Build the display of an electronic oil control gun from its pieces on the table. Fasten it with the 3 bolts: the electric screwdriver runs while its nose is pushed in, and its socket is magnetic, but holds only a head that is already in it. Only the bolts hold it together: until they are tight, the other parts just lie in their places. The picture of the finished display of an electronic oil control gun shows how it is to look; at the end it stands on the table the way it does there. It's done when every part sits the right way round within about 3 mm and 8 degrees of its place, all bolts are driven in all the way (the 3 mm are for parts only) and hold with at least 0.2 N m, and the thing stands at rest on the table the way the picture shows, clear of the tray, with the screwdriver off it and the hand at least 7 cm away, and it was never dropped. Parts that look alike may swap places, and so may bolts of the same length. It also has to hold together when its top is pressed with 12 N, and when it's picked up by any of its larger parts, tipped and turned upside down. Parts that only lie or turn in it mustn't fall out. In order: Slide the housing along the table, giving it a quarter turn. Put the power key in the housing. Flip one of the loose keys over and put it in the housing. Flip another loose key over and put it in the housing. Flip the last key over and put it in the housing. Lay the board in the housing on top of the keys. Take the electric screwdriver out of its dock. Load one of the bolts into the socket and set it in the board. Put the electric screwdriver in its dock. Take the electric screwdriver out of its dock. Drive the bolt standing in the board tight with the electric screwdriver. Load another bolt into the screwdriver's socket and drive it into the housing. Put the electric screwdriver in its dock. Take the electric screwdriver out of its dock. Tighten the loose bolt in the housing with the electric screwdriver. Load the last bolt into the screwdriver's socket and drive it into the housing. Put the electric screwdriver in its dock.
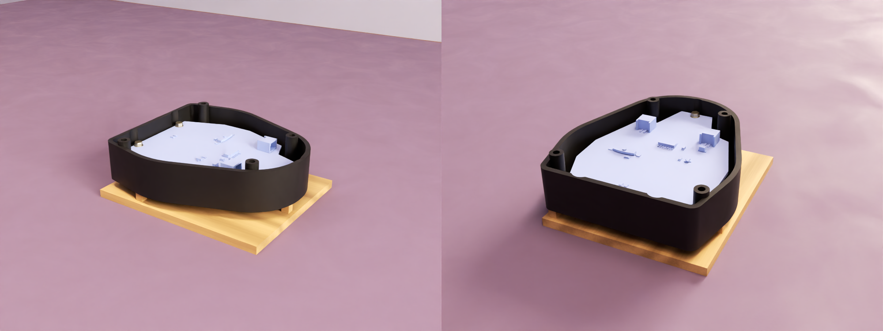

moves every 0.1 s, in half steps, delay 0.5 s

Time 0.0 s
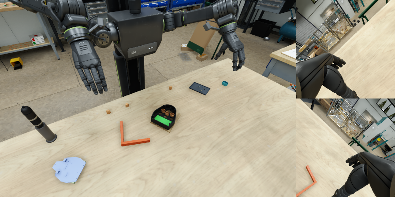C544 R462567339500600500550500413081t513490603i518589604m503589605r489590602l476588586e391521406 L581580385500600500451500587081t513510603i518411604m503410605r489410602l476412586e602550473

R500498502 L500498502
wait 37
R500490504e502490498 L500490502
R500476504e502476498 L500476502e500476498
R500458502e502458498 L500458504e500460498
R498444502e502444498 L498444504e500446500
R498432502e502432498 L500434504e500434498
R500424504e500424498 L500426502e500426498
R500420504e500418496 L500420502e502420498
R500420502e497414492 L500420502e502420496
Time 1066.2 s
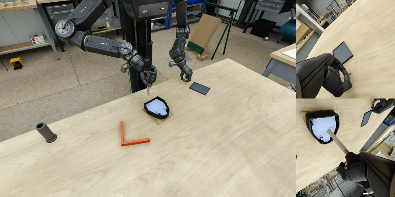C544 R503601375522520404585544528000t534550587i516529561m505529561r492526559l481528555e405564430 L561653447501600499417501556000t515467590i516457591m505462554r492465548l482465544e563602534

Rt494512493 Lt500506500i499492500m500499503r500501504
Rt494512494 Lt500504500m500501505r500501503l501502503
Rt494511494 Lm500500504l500501503
Rt495512493 Lm500500502r500500502
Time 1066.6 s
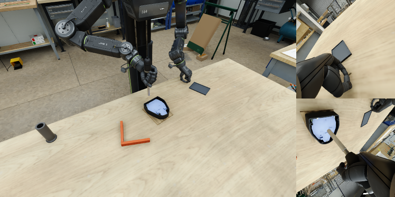C544 R503601376522520404585544528000t534550588i516529561m505529561r492526559l481528555e405564430 L561654447501600499417501556000t515468590i516456591m505462554r492465548l482465544e561603535

Rt495511494 Lm500500502l500500501
Lm500500502l500500501
Rt495512494i501507481 Lr500500502l500500501
Rt495511494 Lm500500502l500500501
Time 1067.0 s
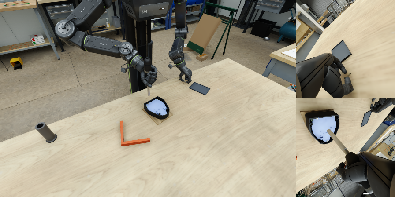C544 R503601375522520404585544528000t533550588i516529561m505529561r492526559l481528555e405564430 L561654447501600499417501556006t515473590i515448591m505463559r492466551l482466547e561603535

Lr500500502l501501502
Rt495512493i500507481
Rt495511494
hold
Rt495512494
Rt495511495
L502498502
Rt495512493 L502488502e490502503
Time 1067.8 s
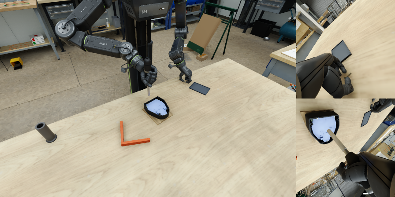C544 R503601375522520404585544528000t534550588i517529561m505529561r492526559l481528555e405564430 L561654447501600499417501556006t515474590i515448591m505463562r492466555l482467550e561603535

Rt495511494 L502476504e478504507
Ri499507481 L500470504500508500500e475502514
Rt495512493 L500472504500520500500e483500519
Rt495511494 L500478502500532500500e495498522
L500488502500540500500e504496524
Rt495512494 L500492500500544500500
Rt495511494l500504482 L500496500498544500500
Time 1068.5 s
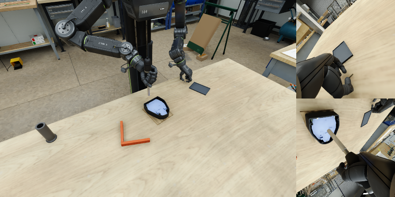C544 R503601375522520404585544528000t534550588i517529561m505529561r492526559l481528555e405564430 L561651447501600499418501557006t515474590i515448591m505463562r492466555l482467550e558603536

Rt495511495i500507481l500504483 L502496502498544500500
Rt495512493 L502496502500544500500
Rt495511494 L500494502500544500500
L500494502500544502500
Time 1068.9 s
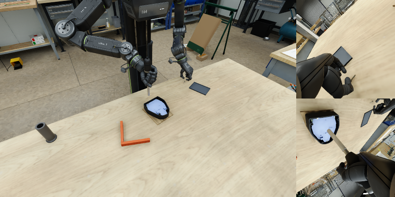C544 R503601376522520404585544528000t534550587i516529561m505529561r492526559l481528555e405564430 L561648447501600500430501572006t515474590i515448591m505463562r492466555l482467550e558603539

Rt495512494 L500496502500544502500
Rt495511494m500506480 L502496502500544502500
L500496502500544502500
Rt495512493 L500494500500546502500
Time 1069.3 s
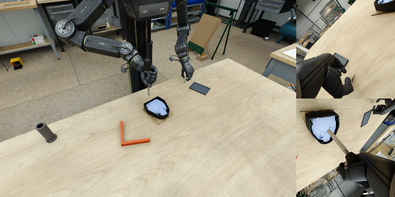C544 R503601376522520404585544528000t534550587i516529561m505529561r492526559l480528555e405564430 L561647447501600499456501590006t515474590i515448591m505463562r492466555l482467550e568600542

Rt495511494 L500496502500546502500
Rt495511495 L500496502500544502500
Rt495512494m501506480l501505483 L500496502500544502500
Rt495511494 L500496500500544500500
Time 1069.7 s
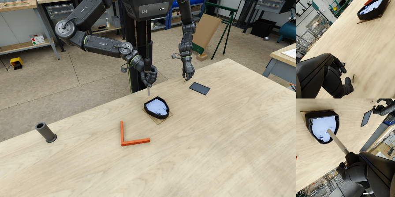C544 R503601376522520404585544528000t534550587i516529561m504529561r492526559l480528555e405564430 L561647447500600499482501598006t515474590i515448591m505463562r492466555l482467550e579596542

L500498500500544500500
Rt495512493 L500498500500544502500
Rt495511494 L500498502500544502500
L502498502500544502500
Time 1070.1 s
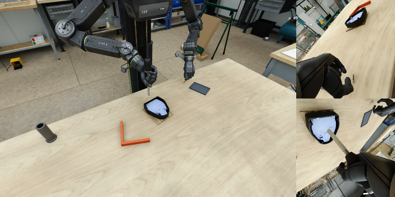C544 R503601376522520404585544528000t534550588i516529561m504529561r492526559l480528555e405564430 L560646447500600499510501600006t515474590i515448591m505463562r492466555l482467550e589591540

Rt495512494 L502498502500546500500
Rt495511495 L502498500500546500500
L500498500500544502500
Rt494512493 L500498500500544502500
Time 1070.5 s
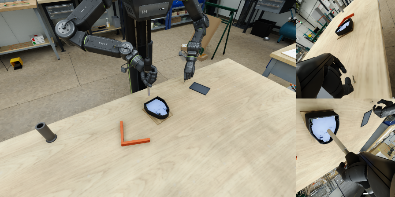C544 R503601376522520404585544528000t534550587i516529561m505529561r492526559l481528555e405564430 L560646447500600499536501593006t515474590i515448591m505463562r492466555l482467550e597585535

Rt494512494 L500498500500544502500
Rt494511494 L500500500500544500500
Rt495512493 L498500500500544500500
Rt495511494 L498500500500544500500
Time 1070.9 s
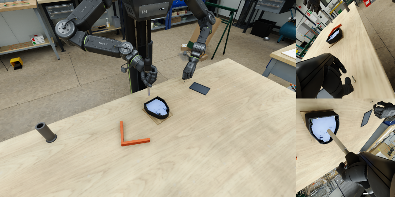C544 R503601376522520404585544528000t534550588i516529561m505529561r492526559l481528555e405564430 L560646446500600499561501579006t515474590i515448591m505463562r492466555l482467550e604580529

L498500502500546500500
Rt495512494 L500500502500544500500
Rt495511494 L500500502502544500500
L498500502502544500500
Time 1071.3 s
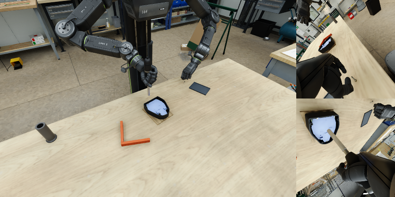C544 R503601376522520404585544528000t533550588i516529561m505529561r492526559l481528555e405564430 L561646446499600499580501560006t515474590i515448591m505463562r492466555l482467550e606577524

Rt495512493 L498500500500544500500
Rt495511494 L498500500500544500500
Rr499508479 L500502500500544500500
Rt495512494 L500502502500546500500e495490454
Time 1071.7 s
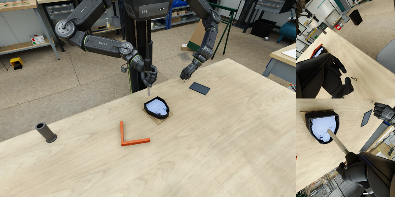C544 R503601376522520404585544528000t534550588i516529561m505529561r492526559l481528555e405564430 L560646446499600500593501536006t515474590i515448591m505463562r492466555l482467550e606577518

Rt495511495 L500502502500544500500
L500500500500544500500
Rt495512493 L500502500500544500500e489490453
Rt495511494 L498502500500544498500e491484449
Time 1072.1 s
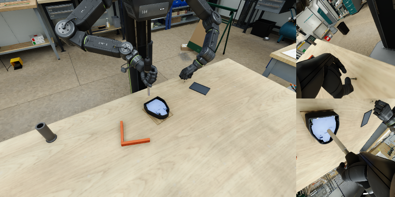C544 R503601376522520404585544528000t534550587i516529561m505529561r492526559l481528555e405564430 L560646446499600500600501509006t515474590i515448591m505463562r492466555l482467550e604577511

L498502500500544498500e492478445
Rt495512493r500508479 L500502502500544498500e492478445
Rt495511494 L500500500500544500500e489476447
L500502500500540500500e487478451
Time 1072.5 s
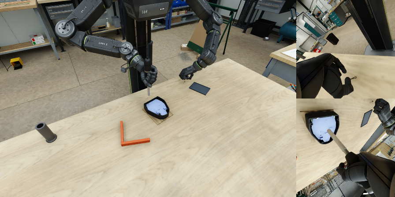C544 R503601376522520404585544528000t534550588i516529561m505529561r492526559l481528555e405564430 L560647446498600500598502481006t515474590i515448591m505463562r492466555l482467550e603575504

Rt495512494 L500500502500528500500
Rt495511494 L500500502
Rt495511495 L502498502500506500500
Rt495512493
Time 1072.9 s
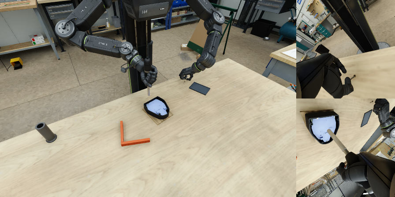C544 R503601376522520404585544528000t534550587i516529561m505529561r492526559l481528555e405564430 L560648446499600501589501455006t515474590i515448591m505463562r492466555l482467550e602571494

Rt495511494
hold
Rt495512494
Rt495511494
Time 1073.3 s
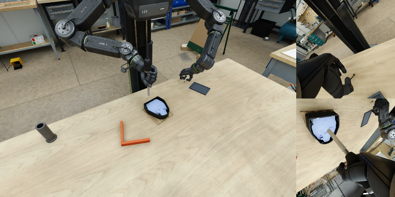C544 R503601375522520404585544528000t534550588i516529561m505529561r492526559l481528555e405564430 L560648445499600501583501444006t515474590i515448591m505463562r492466555l482467550e600570490

hold
Rt495512493
Rt495511494
Rt495511495
Rt495512494
Rt495511494
Rm501506480
Rt495512493
Rt495511494
hold
Rt495512494
Rt495511495
Ri501507481
Rt494512493
Rt494512494
Rt494511494i500507481
Rt495512493
Rt495511494 L500502504
L501512508e498500496
Rt495512494 L501520510
Rt495511494 L501522510e497498492
L501520508
Rt495512493 L502514506
Rt495511494 L502512504
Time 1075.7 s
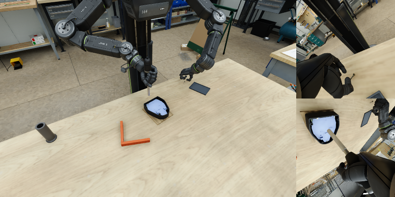C544 R503601376522520404585544528000t534550587i517529561m505529561r492526559l481528555e405564430 L560648446499600501583501444006t515474590i515448591m505463562r492466555l482467550e600570490

Ri499507481 L502510504
Rt495512494 L500510502
Rt495511495 L500506502
hold
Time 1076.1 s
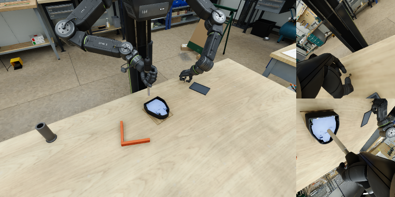C544 R503601376522520404585544528000t534550587i517529561m505529561r492526559l481528555e405564430 L560652447499600501583501444006t515474590i515448591m505463562r492466555l482467550e600570489

Rt495512493
Rt495512494 Lt499500500
Rt495511494
Rt495512493i500507481
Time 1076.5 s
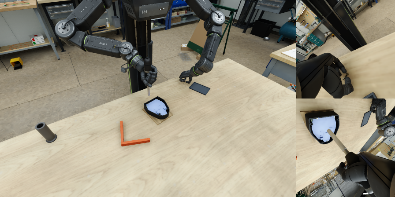C544 R503601376522520404585544528000t534550587i516529561m505529561r492526559l481528555e405564430 L560654447499600501583502444006t515474590i515448591m505463562r492466555l482467550e599571489

Rt495512494 Lt500497501i500503501
Rt495511494 Lt500496500i500504500
Rt495512493 Lt500496500i500504500
Rt495511494 Lt500497500i501505500
Lt500497500
Rt495512493l500504483 Li500504500
Rt495511494 Lt500497500i500504500
